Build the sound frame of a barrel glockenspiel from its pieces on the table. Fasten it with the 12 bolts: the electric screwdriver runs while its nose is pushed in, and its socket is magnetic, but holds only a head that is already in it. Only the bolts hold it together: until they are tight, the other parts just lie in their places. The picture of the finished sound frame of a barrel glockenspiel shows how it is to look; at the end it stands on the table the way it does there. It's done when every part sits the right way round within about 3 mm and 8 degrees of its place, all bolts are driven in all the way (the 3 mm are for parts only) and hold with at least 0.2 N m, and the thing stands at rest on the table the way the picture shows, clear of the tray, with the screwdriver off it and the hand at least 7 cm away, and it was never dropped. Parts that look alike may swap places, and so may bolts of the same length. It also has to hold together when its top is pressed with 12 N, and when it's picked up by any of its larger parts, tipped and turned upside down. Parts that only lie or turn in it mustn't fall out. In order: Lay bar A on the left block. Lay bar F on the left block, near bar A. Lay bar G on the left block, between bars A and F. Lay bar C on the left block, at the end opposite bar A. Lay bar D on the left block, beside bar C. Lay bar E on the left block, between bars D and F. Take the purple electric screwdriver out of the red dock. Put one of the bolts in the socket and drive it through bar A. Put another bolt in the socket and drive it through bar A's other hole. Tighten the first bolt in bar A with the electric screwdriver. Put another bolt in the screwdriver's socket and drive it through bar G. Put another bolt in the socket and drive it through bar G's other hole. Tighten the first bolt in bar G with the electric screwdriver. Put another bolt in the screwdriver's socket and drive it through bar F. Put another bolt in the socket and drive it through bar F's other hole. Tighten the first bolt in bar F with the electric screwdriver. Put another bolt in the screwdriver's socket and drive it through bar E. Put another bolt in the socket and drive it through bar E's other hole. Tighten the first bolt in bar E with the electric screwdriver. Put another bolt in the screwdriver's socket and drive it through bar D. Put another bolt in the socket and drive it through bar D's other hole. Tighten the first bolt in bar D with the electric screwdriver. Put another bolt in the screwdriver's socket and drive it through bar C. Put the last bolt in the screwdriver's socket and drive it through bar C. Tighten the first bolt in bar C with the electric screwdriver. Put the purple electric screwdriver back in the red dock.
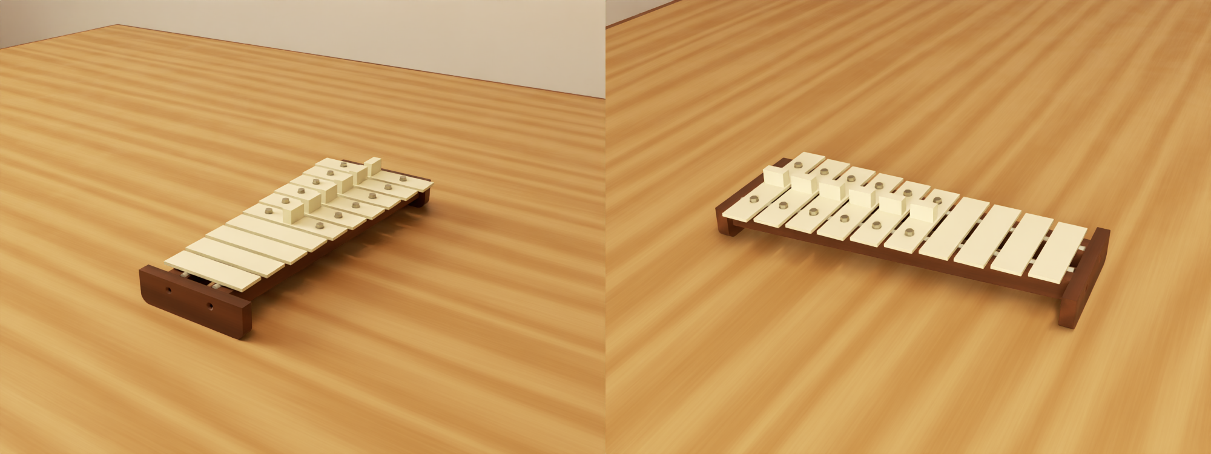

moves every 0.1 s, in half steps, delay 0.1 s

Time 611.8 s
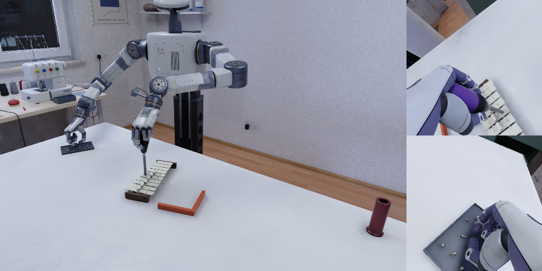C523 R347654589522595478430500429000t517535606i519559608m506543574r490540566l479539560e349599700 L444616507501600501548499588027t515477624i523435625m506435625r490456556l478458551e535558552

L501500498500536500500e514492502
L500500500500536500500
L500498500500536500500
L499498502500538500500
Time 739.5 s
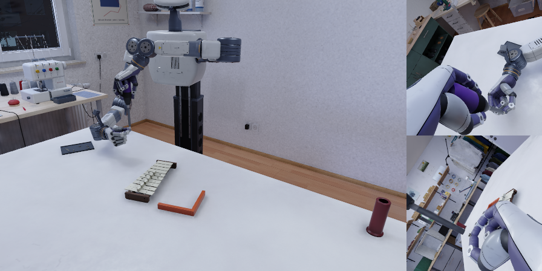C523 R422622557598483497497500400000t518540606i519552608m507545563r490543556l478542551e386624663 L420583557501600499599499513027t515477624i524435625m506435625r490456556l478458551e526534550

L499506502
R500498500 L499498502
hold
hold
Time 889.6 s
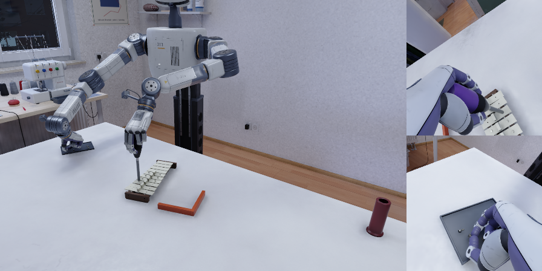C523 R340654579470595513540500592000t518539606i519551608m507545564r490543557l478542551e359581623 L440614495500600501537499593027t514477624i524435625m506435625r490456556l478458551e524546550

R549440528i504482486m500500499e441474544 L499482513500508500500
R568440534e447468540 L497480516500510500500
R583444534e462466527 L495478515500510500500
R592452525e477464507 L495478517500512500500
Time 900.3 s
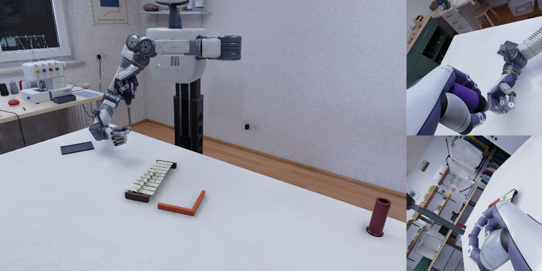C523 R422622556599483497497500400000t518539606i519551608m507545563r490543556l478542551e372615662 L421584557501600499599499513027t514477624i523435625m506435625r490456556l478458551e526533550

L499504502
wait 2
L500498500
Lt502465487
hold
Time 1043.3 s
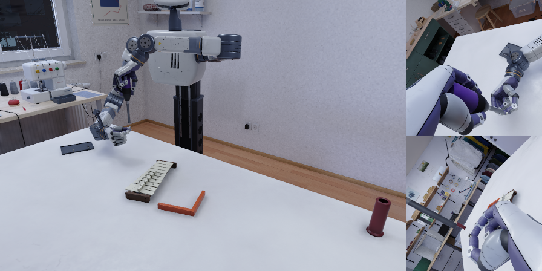C523 R422622557599483496496500400000t518539606i519551608m507545563r490543556l478541551e375620663 L420580556501600499599500513027t515477624i523435625m506435625r490456556l478458551e526532550

L502522505
L501516503
L499510502
hold
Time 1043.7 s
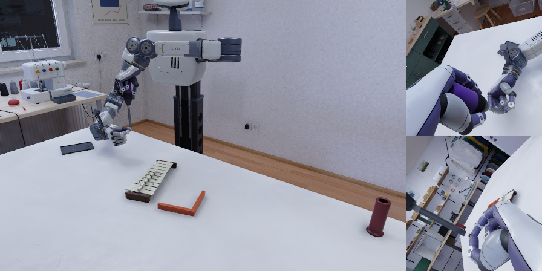C523 R422622557599483496496500400000t518539606i519551608m507545563r490543556l478541551e375620663 L421584557501600499599499513027t515477624i523435625m506435625r490456556l478458551e526535550

L501500503e500494500
hold
L500498500
hold
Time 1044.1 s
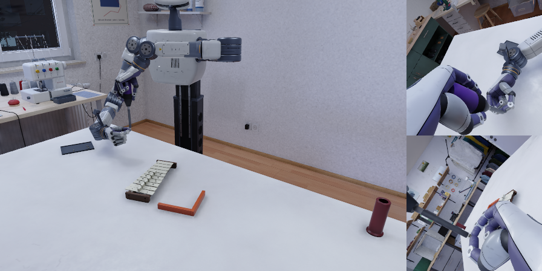C523 R422622557599483496496500400000t518539606i519551608m507545563r490543556l478541551e375619663 L421585557501600499599500513027t515477624i523435625m506435625r490456556l478458551e526534550

hold
hold
hold
hold
hold
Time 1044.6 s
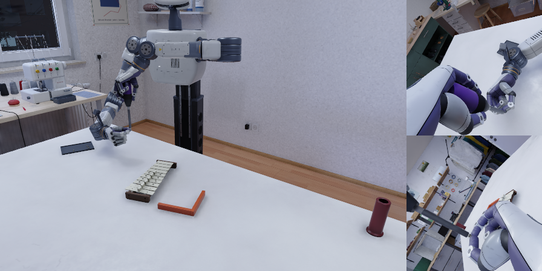C523 R422622557599483496496500400000t518539606i519551608m507545563r490543556l478541551e375619663 L420585557501600499599499513027t515477624i523435625m506435625r490456556l478458551e526534550

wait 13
L499498502
hold
hold
L500500500
hold
L500500500
hold
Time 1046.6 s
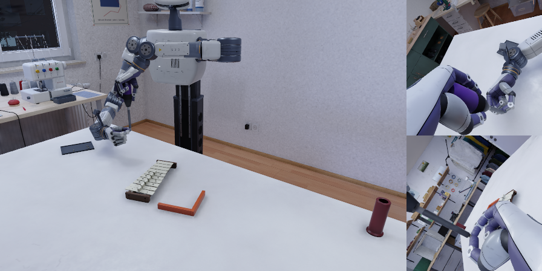C523 R422622557599483496496500400000t518539606i519551608m507545563r490543556l478541551e375619663 L420585557501600499599499513027t515477624i523435625m506435625r490456556l478458551e526534550

L500500500
hold
L500500500
hold
L500498500
hold
hold
hold
Lt502465487
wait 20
L502498501
L503498503
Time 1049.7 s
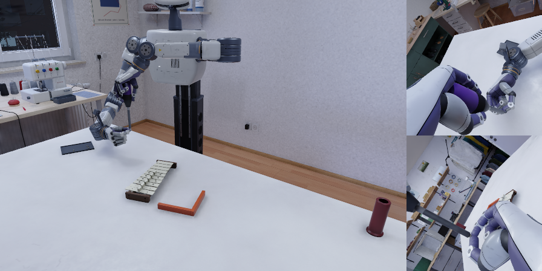C523 R422622557599483496496500400000t518539606i519551608m507545563r490543556l478541551e375619663 L420585557501600499599499513027t515477624i523435625m506435625r490456556l478458551e526534550

hold
L498498504500498500500
L497498503500494500500
L496500500500490500500
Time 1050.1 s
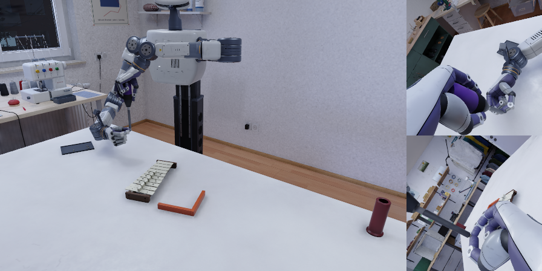C523 R422622557599483496496500400000t518539606i519551608m507545563r490543556l478541551e375619663 L420585557500600499599500514027t514477624i523435625m506435625r490456556l478458551e526534550

L496500498500488500500t503465487
L499498497500484500500
L501498498502480501500
L503498499500474500500
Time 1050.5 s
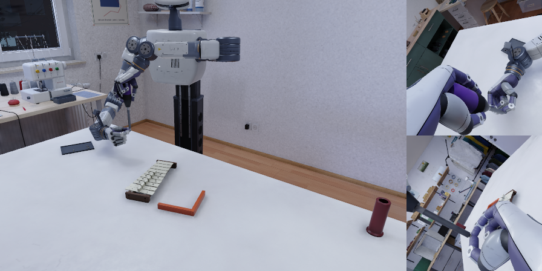C523 R422622557599483496496500400000t518539606i519551608m507545563r490543556l478541551e375619663 L420585557501600499597499525027t514477624i523435625m506435625r490456556l478458551e525533550

L503498499500470500500
L500498500499466502500
L499498502499464502500
L499498502500466500500
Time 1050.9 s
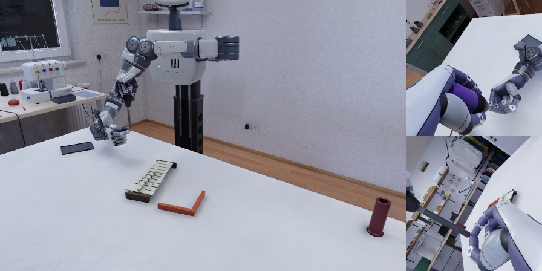C523 R422622557599483496496500400000t518539606i519551608m507545563r490543556l478541551e375619663 L420585557500600500589500546027t514477624i523435625m506435625r490456556l478458551e523532550

L500500500500470500500e480488500
L502500501500476500500
L502500501500482500500
L502498501500490500500t504465487
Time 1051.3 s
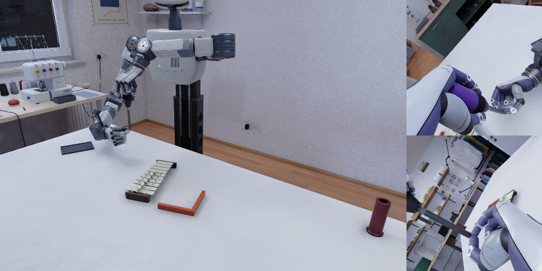C523 R422622557599483496496500400000t518539606i519551608m507545563r490543556l478541551e376619663 L420586557500600500577500564027t514477624i523435625m506435625r490456556l478458551e520531550

hold
Li498516494
hold
hold
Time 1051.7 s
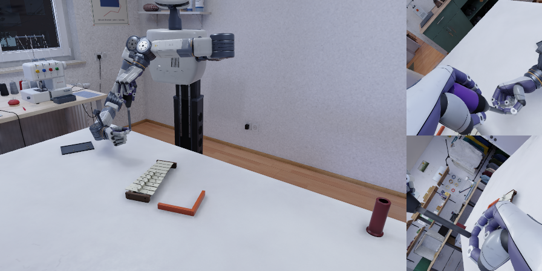C523 R422622557599483496496500400000t518539606i519551608m507545563r490543556l478541551e376619663 L421586557500600500575500566027t514477624i524435625m506435625r490456556l478458551e519531550

hold
Rt502518488
Rt502514492i503487491
Rt501510495i502490494m500500499
Rt501507496i502493495
Rt500505497i501495496
Rt500504498i501496497
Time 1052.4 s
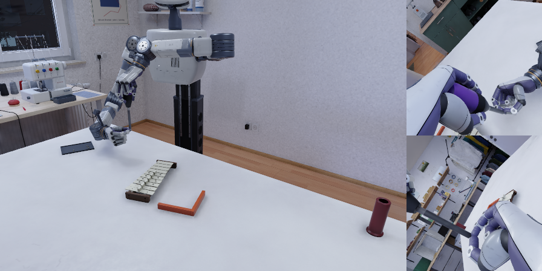C523 R422622557599483496496500400000t518539606i519551608m507545562r490543556l478541551e376619663 L421586557501600500575500566027t514477624i524435625m506435625r490456556l478458551e519531550

R500504500t500503499i501497498m500500502r500499501l500500501
R500506500t500502499m500499503r500499502l501500502
R502508501i500498499m499499504r500499503l501499503
R502510501t500501499m499499504r500499503l501499503
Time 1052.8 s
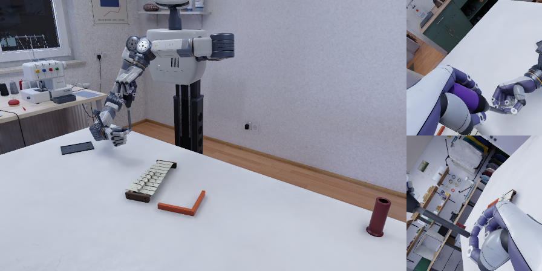C523 R422623556599483496496500400000t517539606i520551608m507544564r490542557l478541552e376619663 L421586557500600500575500566027t514477624i524435625m506435625r490456556l478458551e519531550

R500512500i500499499m500500504r500499503l500499503
R499512502m500500503r500499503
R499512502m500500503l500499502
Rr500499502
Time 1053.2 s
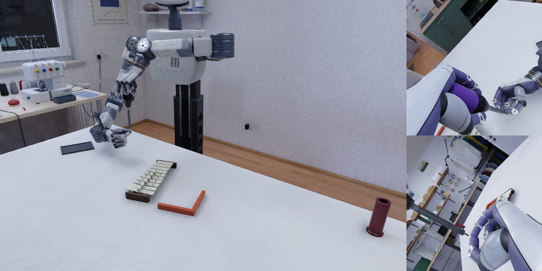C523 R422625557599483496496500400000t517540606i520550607m506544569r490541561l478540555e377619663 L420586557500600500575500566027t515477624i524435625m506435625r490456556l478458551e519531550

Rm500500502l501500502
Rm500500502r500500502
hold
Rl500500501
hold
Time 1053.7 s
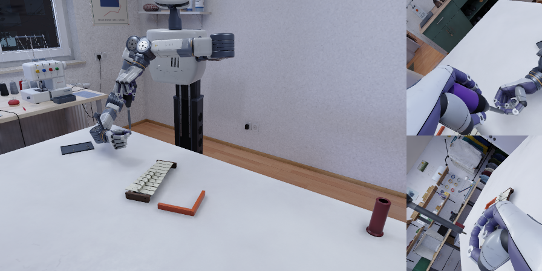C523 R422626557599483496496500400000t517540606i520550607m506543571r490541564l479540558e377619663 L421586557500600500575500566027t515477624i524435625m506435625r490456556l478458551e519531550

hold
hold
hold
Rm500500501
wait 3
Lt504465487
hold
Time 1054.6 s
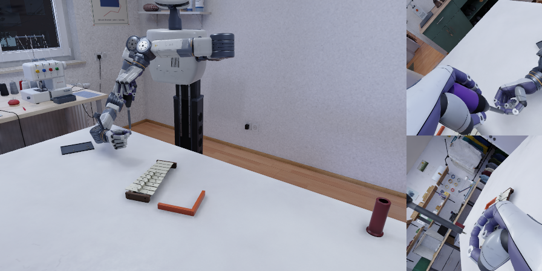C523 R422626557599483496496500400000t517540606i520550607m506543572r490541564l479540558e377619663 L421586557500600500575500566027t515477624i524435625m506435625r490456556l478458551e519531550

hold
hold
hold
hold
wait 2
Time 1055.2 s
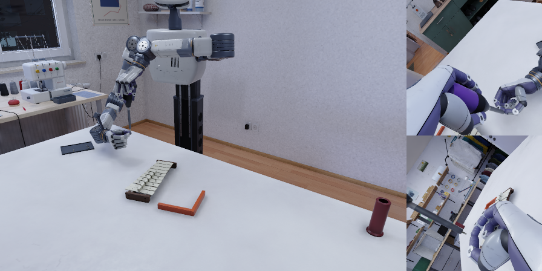C523 R422626557599483496496500400000t517540606i520550607m506543572r490541564l479540558e377619663 L421586557500600500575500566027t515477624i524435625m506435625r490456556l478458551e519531550

hold
hold
hold
hold
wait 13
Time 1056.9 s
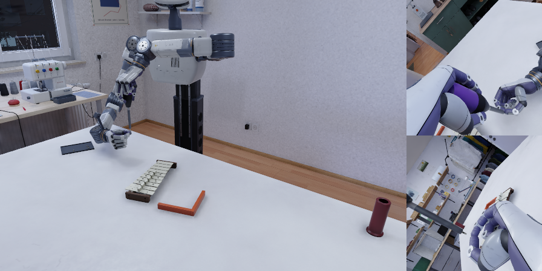C523 R422626557599483496496500400000t517540606i520550607m506543572r490541564l479540558e377619663 L421586557500600500575500566027t515477624i524435625m506435625r490456556l478458551e519531550

hold
hold
hold
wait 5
R492500503500498500500t500503499i500497499 L501498494500498500500
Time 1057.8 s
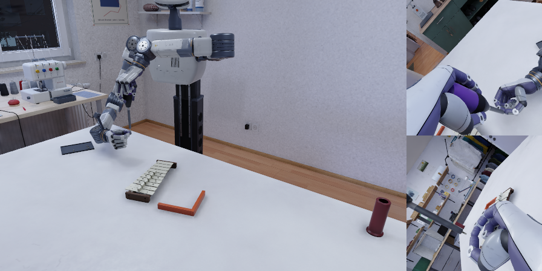C523 R422626557599483496496500400000t517540606i520550607m506543572r490541564l479540558e377619663 L421586557500600500575500566027t515477624i524435625m506435625r490456556l478458551e519531550

R468500508501494503500t501510495i501491495m500500498r500500499l500500499 L504498482500494500500
R456500511499488506500t503516490i503486490m500500497r500500497l500500498 L509500465500490500500
R470500513498480510500t503519488i503484488m500500497 L513504445500488500500
R488500517499472513500t502516490i502487490m500500497r500500497l501501498 L518510429500486500500
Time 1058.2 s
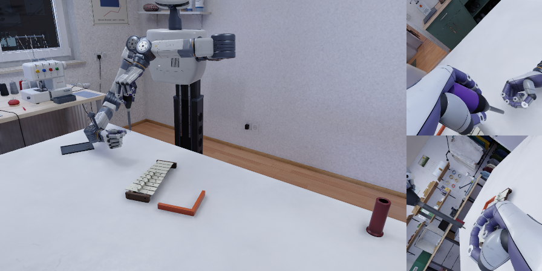C523 R416626559599487505505500400000t517541606i520550607m506543570r490541561l479540556e372616660 L422586550501600500571500570027t515477624i524435625m506435625r490456556l478458551e521532550

R496500520500468515500i503486490m500500497r500500497l501501498 L521514417500484500500e519508502
R495500522497466516500t502514491i502488491m500500497l500501498 L521518413500484500500
R494502524495466515500m500500497r500501497l500500498e475472463 L521518411498484499500
R493502525495466515500t502511493i502491493m500500497l500500498 L523520414500486500500
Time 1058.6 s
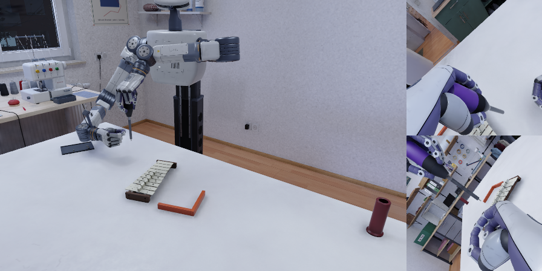C523 R414627565596499529529500404000t517541606i520550608m506544566r490541559l479541554e366612653 L427590531501600500562499578027t515477624i524435625m506435625r490456556l478458551e525534550

R494502528495466517500t502513492i502489492m500501498r499501499 L526522415500486500500
R494500528493466516500 L525524417500486500500
R492498527492464514500t503514491i503488491m500501500 L522526416497486501500
R489500526492464514500t502511493i502491493r500501499l500501499 L519530417497486501500e492514499
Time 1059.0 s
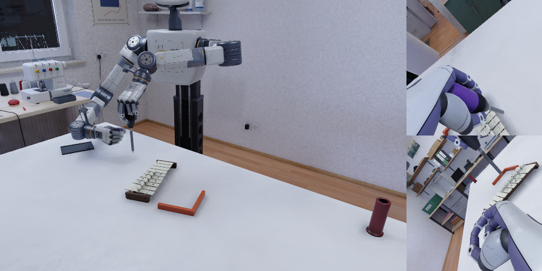C523 R412627572585511552552500415000t517541606i520550608m506544564r490542558l479541552e363606646 L432596513501600501554499584027t515477624i524435625m506435625r490456556l478458551e526539550

R489502526490466513500t502512492i502490492r500501500l500501500e494476464 L522532416500484500500
R489502526488466512500t503513492i503489492m500500501 L521532417500484500500
R489500526488464512500t503514491i503488491r500500501l500500501 L517530431498486499500
R489502526488464512500i502489491 L515532446498488499500
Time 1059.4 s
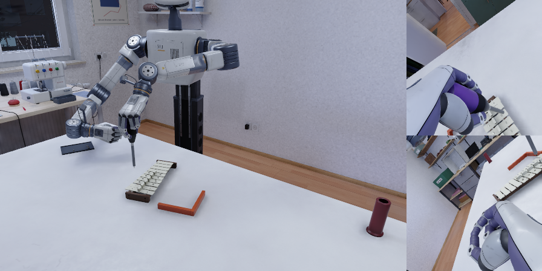C523 R409629578567523570572500431000t517541606i519550608m507544565r490543558l478542552e362602639 L436604496501600501544499590027t515477624i524435625m506435625r490456556l478458551e523542549

R486502522487466510500t502508495i502494495m500499503r500500502l501499502 L511526459499490502500
R486502522487466510500t501501499i500502499m500498505r500498506l500499502 L506522472499492502500
R484502521487464510500t500497500i499506500m500499508r500499504l501498505 L502518486498494499500
R484502521485464509500e499478473 L502512495498496499500
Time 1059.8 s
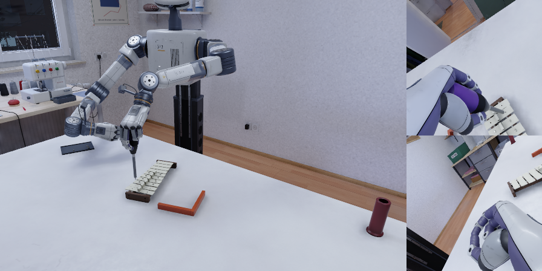C523 R405630583545535582588500452000t517541606i519552607m507543570r490541562l478540555e363598633 L438609489501600501538499592027t515477624i524435625m506435625r490456556l478458551e520546549

R484502521484466506500t500496501m500501504r500500502l500499504e489470475 L500506500
R482502521484466506500l500500502e484464476
R481504518485466504500m500500501r500500502e484462476
R479504517485466504500r500500502e486462477
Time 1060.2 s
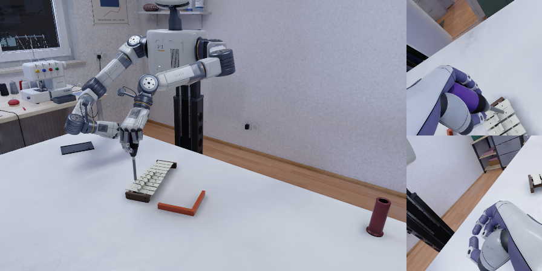C523 R400631588522546586597500475000t517538607i519556608m507543574r490541564l478539559e360591628 L438611489501600501538499593027t515477624i524435625m506435625r490456556l478458551e520546549

R478504516483466504500e487460479
R479504517484466502500r500499501e489460480
R479506517484466502500e488462482
R478508515483466499500i500501500e488462484
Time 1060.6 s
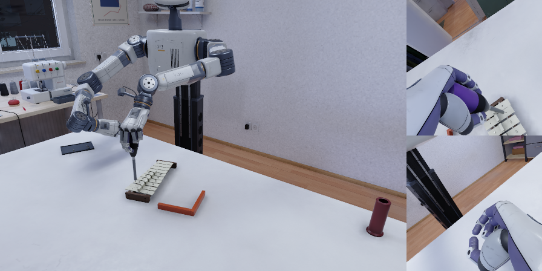C523 R395632591499556583600500501000t517537607i519556608m507543574r490540566l479539559e358582623 L438611489501600501538499593027t515477624i524435625m506435625r490456556l478458551e520546549

R475508513483466499500e488460484 L500498500
R474506515484466497500e489460486
R475506513485466495500e491466490
R474506510485466495500e492470492
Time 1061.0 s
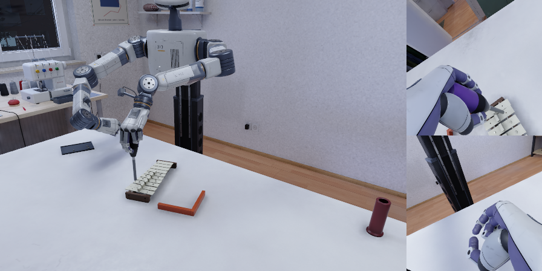C523 R388634593481566573596500526000t517537607i519557608m507543574r490540566l479539559e355574621 L438611488501600501538499593027t515477624i524435625m506435625r490456556l478458551e520546549

R473508508485466495500e492470492
R471508507485466495500e492470494
R471508507485466494500
R470510504486466492500t501499499
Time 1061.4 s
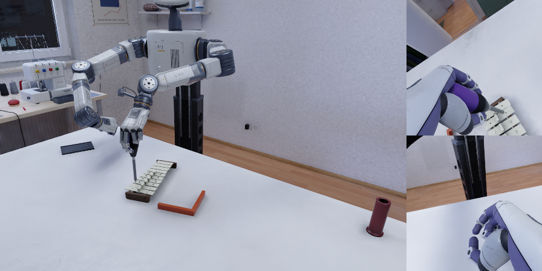C523 R382637594467574558587500550000t517537607i519557608m507543574r490540566l479539559e354569620 L438611488501600501538499593027t515477624i524435625m506435625r490456556l478458551e520546549

R470512504487466490500
R469512502487466490500 Lt503465487
R469514502487466490500e491488505
R470514500488466488500
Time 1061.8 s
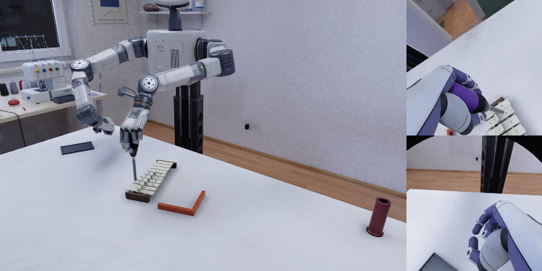C523 R374640594460582541571500570000t518536606i519557608m507543574r490540566l479539559e352567621 L438611489501600501538499593027t515477624i524435625m506435625r490456556l478458551e520546549

R470514498490466489500
R469518497490466487500
R469518495490466487500
R471518496492466488500
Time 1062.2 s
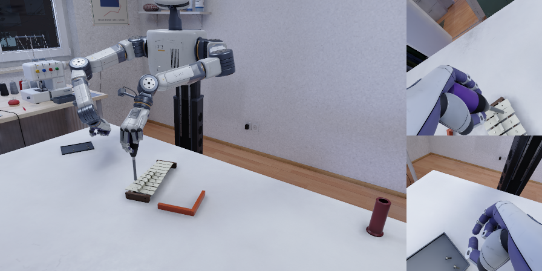C523 R368644592460588524551500586000t518536606i519557608m507543574r490540566l479539559e350566623 L438611489501600501538499593027t515477624i524435625m506435625r490456556l478458551e520546549

R474520495493466486500
R476524496494468484500
R479524497495472487500
R483522499496476489500e497496503
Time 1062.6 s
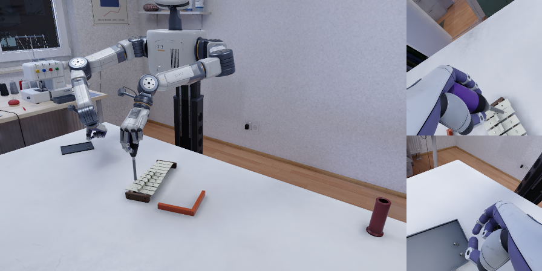C523 R363649591465593511529499596000t518536606i519557608m507543574r490540566l479539559e348567625 L438611489501600501538499593027t515477624i524435625m506435625r490456556l478458551e520546549

R490518498497480492500
R495514498498486495500
R496516498499492497500
R497514501
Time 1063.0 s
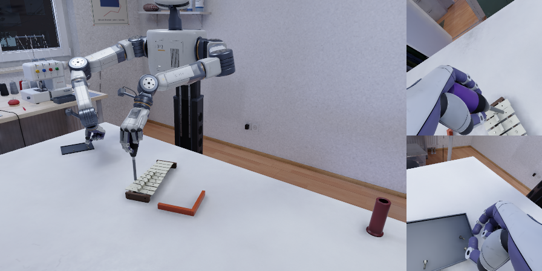C523 R361653590469595506518500598000t518536606i519557608m507543574r490540566l479539559e349567625 L438611489501600501538499593027t515477624i524435625m506435625r490456556l478458551e520546549

R499510502
R500506500
hold
hold
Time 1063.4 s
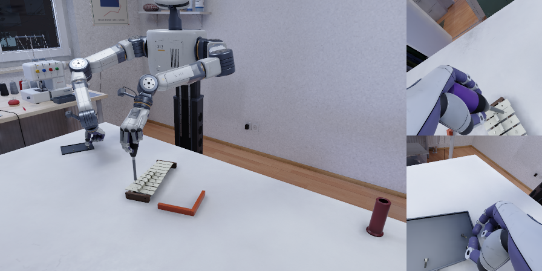C523 R361654590469595506518500598000t518536606i519557608m507543574r490540566l479539559e349568625 L438611489501600501538499593027t515477624i524435625m506435625r490456556l478458551e520546549

hold
hold
hold
hold
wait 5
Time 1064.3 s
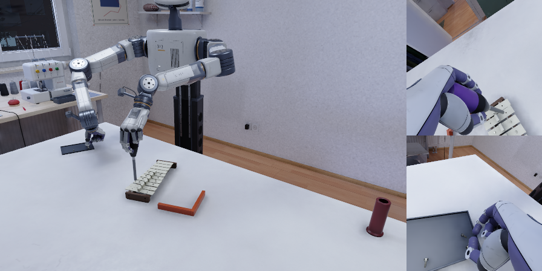C523 R361654590469595506518500598000t518536606i519557608m507543574r490540566l479539559e349568625 L438611489501600501538499593027t515477624i524435625m506435625r490456556l478458551e520546549

hold
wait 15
L499498502
L499502502
L499506502
